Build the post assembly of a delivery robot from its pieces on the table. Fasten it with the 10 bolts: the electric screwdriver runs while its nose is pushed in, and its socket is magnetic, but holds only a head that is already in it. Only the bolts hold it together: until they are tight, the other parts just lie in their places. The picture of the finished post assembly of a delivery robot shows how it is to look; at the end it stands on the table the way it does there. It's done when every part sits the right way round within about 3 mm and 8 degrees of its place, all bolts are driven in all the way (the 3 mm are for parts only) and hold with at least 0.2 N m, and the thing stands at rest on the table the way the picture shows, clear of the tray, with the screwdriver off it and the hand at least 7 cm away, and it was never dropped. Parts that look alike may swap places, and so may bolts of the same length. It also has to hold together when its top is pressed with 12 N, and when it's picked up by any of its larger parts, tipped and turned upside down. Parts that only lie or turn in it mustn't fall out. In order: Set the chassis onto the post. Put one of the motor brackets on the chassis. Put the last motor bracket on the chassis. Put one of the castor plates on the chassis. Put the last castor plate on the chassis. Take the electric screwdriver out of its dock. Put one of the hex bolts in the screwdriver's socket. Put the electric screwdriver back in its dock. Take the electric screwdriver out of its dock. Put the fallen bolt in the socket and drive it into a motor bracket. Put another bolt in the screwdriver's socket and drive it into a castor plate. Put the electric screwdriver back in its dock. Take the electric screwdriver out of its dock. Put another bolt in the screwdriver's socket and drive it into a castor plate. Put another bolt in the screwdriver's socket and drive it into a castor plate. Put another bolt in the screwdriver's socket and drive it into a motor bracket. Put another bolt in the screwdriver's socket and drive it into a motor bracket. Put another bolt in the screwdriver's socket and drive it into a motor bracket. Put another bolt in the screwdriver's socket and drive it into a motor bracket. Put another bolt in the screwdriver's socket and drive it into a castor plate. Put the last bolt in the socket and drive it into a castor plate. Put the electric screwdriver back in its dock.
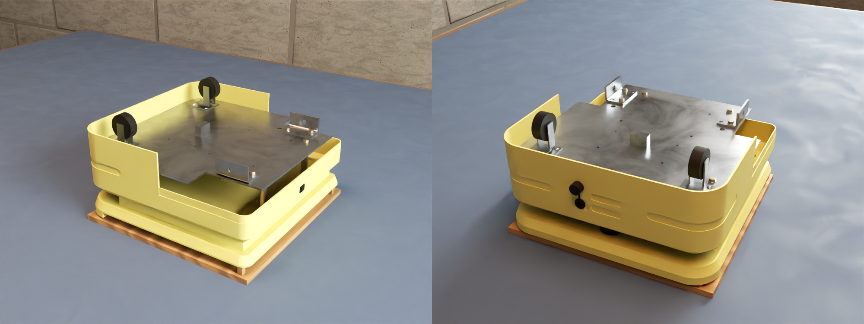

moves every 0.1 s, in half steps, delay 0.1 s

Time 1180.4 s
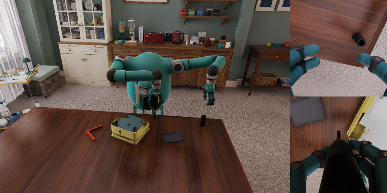C527 R519671544499600501400499499021t500481646i512522646m488516647e446619556 L611664545500600500492500600060t500539638i512462638m488462638e646607611

R500474500
hold
hold
hold
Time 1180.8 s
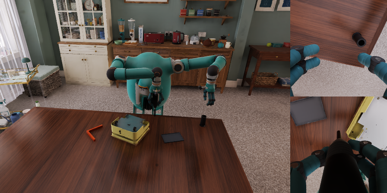C527 R519667544499600501400499499021t500481646i512522646m488516647e447616556 L611664545500600500492500600060t500539638i512462638m488462638e646607611

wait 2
B498503500
B495507500
B493512500
B490517500
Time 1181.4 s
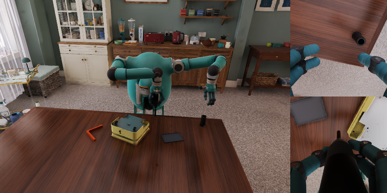C527 R521667545499600501400499499021t500481646i512522646m488516647e448616557 L613664546500600500492500600060t500539638i512462638m488462638e647607612

B487522500
B485525499
R503496501 B483528499
B481531500
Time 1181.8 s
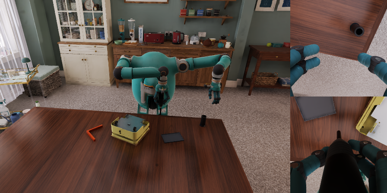C527 R532667550499600501400499499021t500481646i512522646m488516647e458616561 L623664550500600500492500600060t500539638i512462638m488462638e657607616

B479534500
B478536499
B478536499
B478536500
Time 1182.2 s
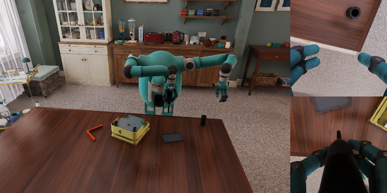C527 R548667558499600501400499499021t500481646i512522646m488516647e473616569 L639664558500600500493500600060t500539638i512462638m488462638e672607623

B478536500
B479536499
B480534499
B481531500
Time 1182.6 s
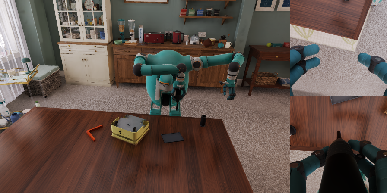C527 R564667566499600501400499499021t500481646i512522646m488516647e490616577 L656664566500600500493500600060t500539638i512462638m488462638e689607631

B482528500
B484525499
B487522499
R499498498500498500500 B490518500
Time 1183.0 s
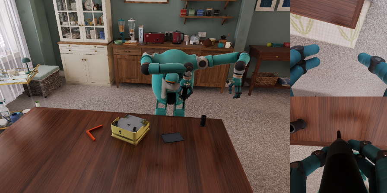C527 R577667572499600501400499499021t500481646i512522646m488516647e503616584 L669664572500600500493500600060t500539638i512462638m488462638e703607637

B492513500
R497498499500500500500 B495508500
hold
B500503500
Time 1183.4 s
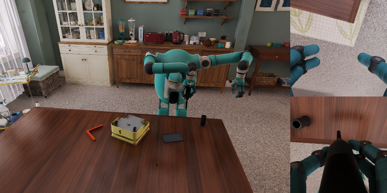C527 R583667575498600501400498499021t500481646i512522646m488516647e510616587 L674664575499600500493500600060t500539638i512462638m488462638e709607640

B500508500
B499515500
L505502502500500500500 B499522500
R505498502 L505502502 B499527500
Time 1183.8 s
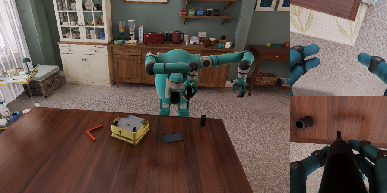C527 R588667574499600501400499499021t500481646i512522646m488516647e516616586 L680664574500600500493500600060t500539638i512462638m488462638e715607640

B499530500
B499532499
B498534499
B498534500
